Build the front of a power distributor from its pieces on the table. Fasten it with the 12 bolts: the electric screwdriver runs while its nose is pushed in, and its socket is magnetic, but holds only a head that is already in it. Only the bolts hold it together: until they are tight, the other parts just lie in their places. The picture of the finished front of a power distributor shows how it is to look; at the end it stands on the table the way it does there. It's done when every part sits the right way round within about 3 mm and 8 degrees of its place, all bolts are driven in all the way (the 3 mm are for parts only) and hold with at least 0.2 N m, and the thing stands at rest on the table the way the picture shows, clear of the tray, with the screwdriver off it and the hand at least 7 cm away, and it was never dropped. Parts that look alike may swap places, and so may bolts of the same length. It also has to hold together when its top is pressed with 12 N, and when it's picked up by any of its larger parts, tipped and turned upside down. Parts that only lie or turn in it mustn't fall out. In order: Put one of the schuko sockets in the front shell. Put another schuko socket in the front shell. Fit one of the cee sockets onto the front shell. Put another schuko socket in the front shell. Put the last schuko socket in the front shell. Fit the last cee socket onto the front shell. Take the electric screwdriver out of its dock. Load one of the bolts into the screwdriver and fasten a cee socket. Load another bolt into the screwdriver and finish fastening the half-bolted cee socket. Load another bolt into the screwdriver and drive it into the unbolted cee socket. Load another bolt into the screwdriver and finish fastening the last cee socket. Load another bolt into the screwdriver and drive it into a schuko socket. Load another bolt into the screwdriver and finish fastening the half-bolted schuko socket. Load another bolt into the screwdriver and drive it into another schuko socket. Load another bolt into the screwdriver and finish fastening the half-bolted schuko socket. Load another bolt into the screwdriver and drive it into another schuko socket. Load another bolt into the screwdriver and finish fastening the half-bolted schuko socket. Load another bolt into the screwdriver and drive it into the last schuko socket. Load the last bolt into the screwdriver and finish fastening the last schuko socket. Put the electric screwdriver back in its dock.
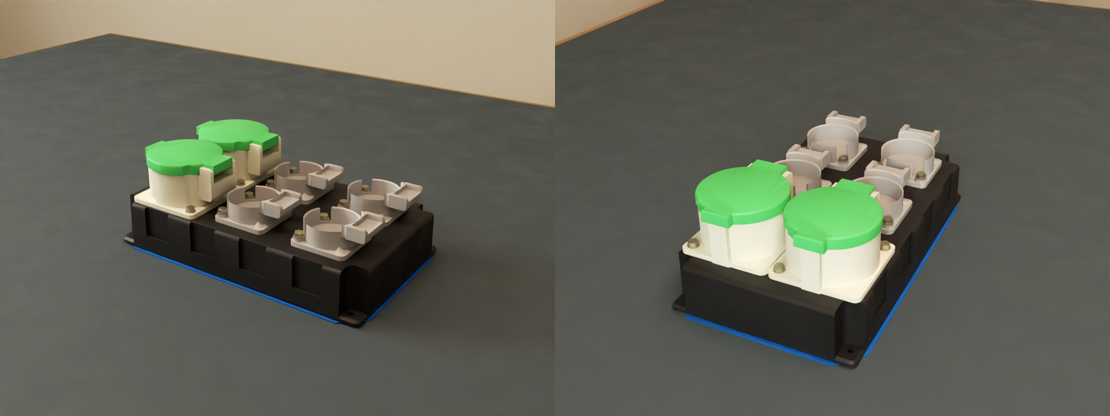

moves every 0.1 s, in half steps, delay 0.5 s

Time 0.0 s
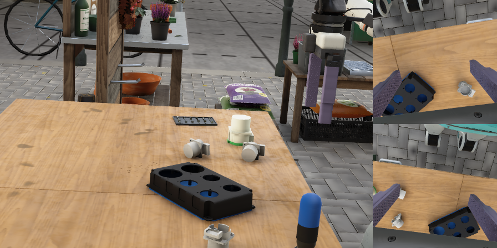C516 R595566651500600500501500400128e595521722 L575587568501600500501500400128e626508514

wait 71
L498496496501498502500
L496492491504498503500
L496490487504498504500
L494486483507496505500e524504486
L493482481508494507500
L491480478509494509500
L491478473511494508500e537516475
L490476471513494509500
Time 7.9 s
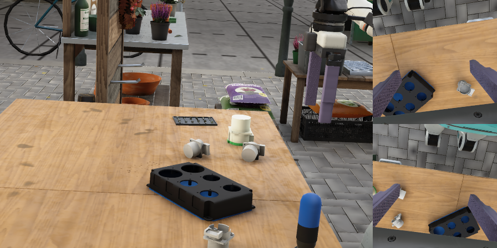C516 R595566651500600500501500400128e595521722 L574585567499600502502502400128e627509513

L491472473517494512500e545526469
L492472470518494513500e548530467
L493474472521494514500e547540468
L492474475522496514500
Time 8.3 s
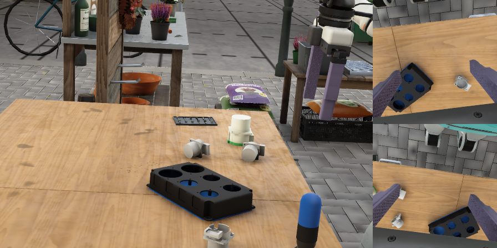C516 R595566651500600500501500400128e595521722 L573582562493599508506509401128e633511508

L492474479523498515500e540558469
L492476484525502519500e537562471
L491476491528504520500e529570472
L490476498529506519500
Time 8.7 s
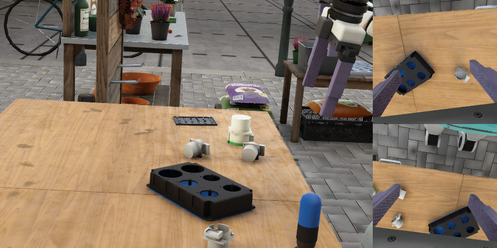C516 R595565651500600500501500400128e595521722 L571576556483596521509523403128e643517502

L488478508529510519500e506584481
L487478518529514522500
L482476527528518524500
L475480530524522526500e467590501
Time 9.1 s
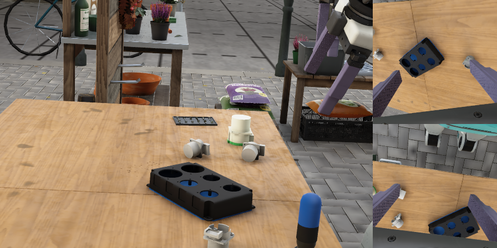C516 R595565651500600500501500400128e595521722 L569570552471587539505542409128e652530494

Re500500500 L469484536519524529500e448592508
L463486547516526532500e433590518
L462488559511528532500e426582526
L464480571510528533500e416568537
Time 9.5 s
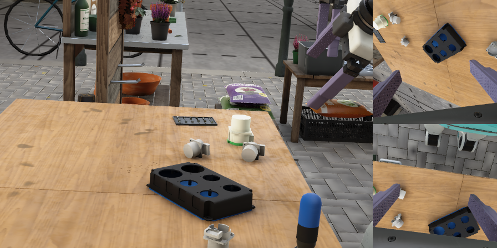C516 R595566651500600500501500400128e595521722 L566565555463571560489561422128e654550490

L467476586509530531500
L468472598512528523500e402542555
L467474614519520497500
L468484625525510461500
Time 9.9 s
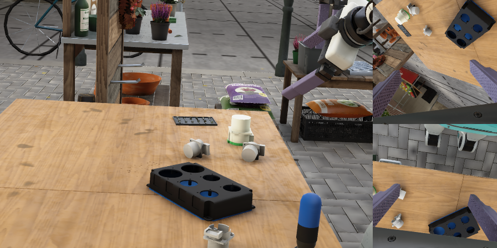C516 R595566651500600500501500400128e595521722 L559561563463553576461565435128e643569492

L472494623527502433500
L478504614523496420500
L483510606515494417500
L489512604507494419500
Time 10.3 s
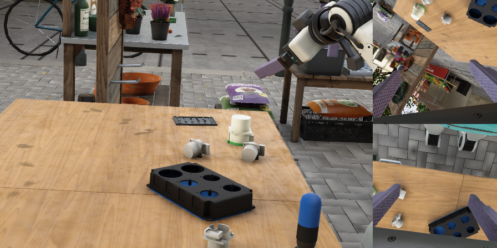C516 R595566651500600501501501400128e595521722 L552556583472540587437561452128e623581501

L493514604501494421500
L499518601496492424500e456476555
L504522598490490429500
L506524593485488434500e464470554
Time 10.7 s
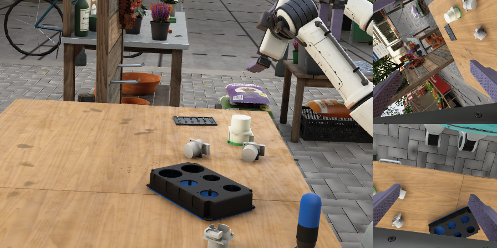C516 R595566651500600501501501400128e595521722 L546556610492533594475591466128e603582516

L509526589482488437500
L511526581481486443500e474470551
L513528576479484448500
L511528568480484454500e480468546
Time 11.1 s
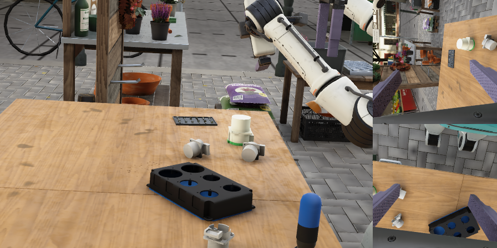C516 R595565651500600501501501400128e595521722 L546559633508535593529589465128e591578531

L510530562478484460500
L510528555478484464500e487468542
L509528549480484468500
L510526542481484471500
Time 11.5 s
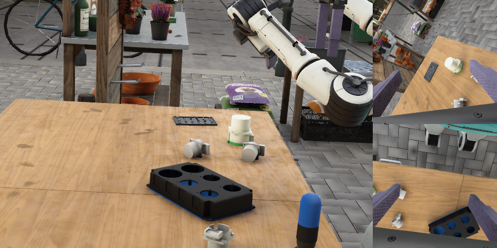C516 R595565651500600501501500400128e595521722 L549564652517542589568561458128e584572543

L506524535482484478500e495476529
Re502504499 L505522529484486481500
L505518524486488485500e496480524
L503516521487490487500
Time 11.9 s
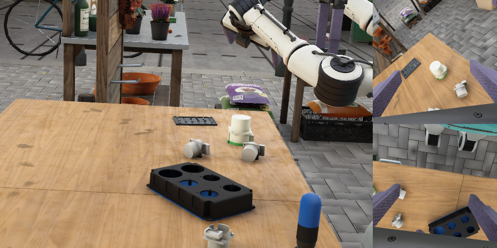C516 R595565651500600500501500400128e595521722 L551570665522550584586530460128e580565554

L501508515491492491500
L501512511495494494500
L499504507496496497500
L501502502
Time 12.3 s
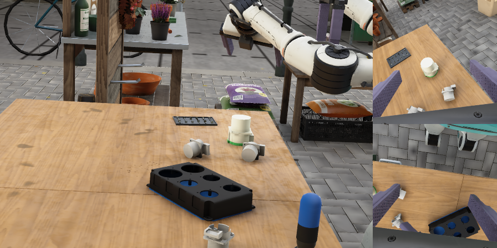C516 R595566651500600500501500400128e595521722 L553576673522557579594509467128e579560561

hold
hold
hold
hold
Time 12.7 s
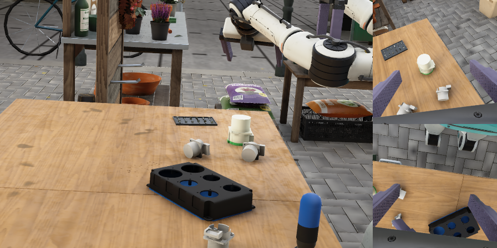C516 R595566651500600500501500400128e595520722 L553578676522560577596501472128e578558565

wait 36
L500502500
R496500502496496502500 L500514500
R491500504492492502500 L500530500499498498460
R483500506487488502500 L498556501499498498460
R476500510482482504500 L497578499500500500460
R472500512479478508500 L499594498
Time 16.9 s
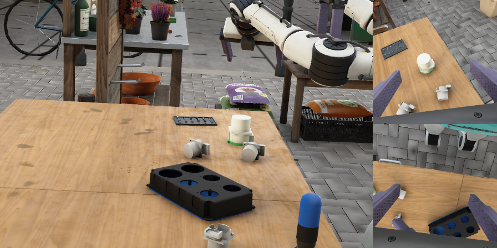C516 R595566651500600500501500400128e595520722 L553578676522561576596501472128e578557565

R470500512476476510500 L500602500500500500460
R469500513476476510500 L501602502500500500462e510550497
R470502515476476510460 L500600500
R470502512477476512460 L499598498
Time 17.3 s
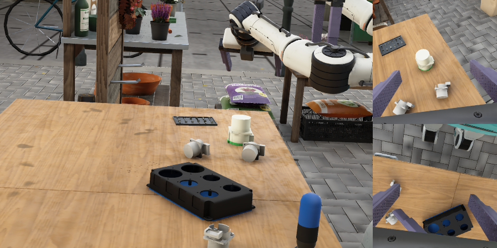C516 R592565652499600493509493401128e595523726 L553587676521561576596500473128e578561564

R470502511476476514460 L500596500
R469504513476478514500 L501590502
R469506513477478516500 L500584500
R470506512478478518468 L499572498e512528512
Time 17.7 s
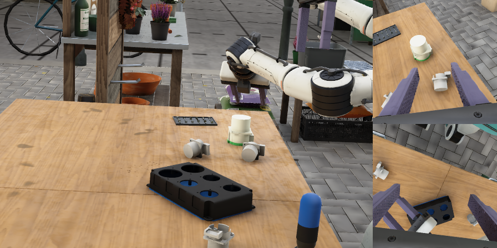C516 R586566655495597475527477407128e599533737 L553609676522561576596500473061e580573564

R470506512478480518500 L500562500
R470506515478480518500 L500544500
R470506515478480520500 L500530500
R470508515478482522500
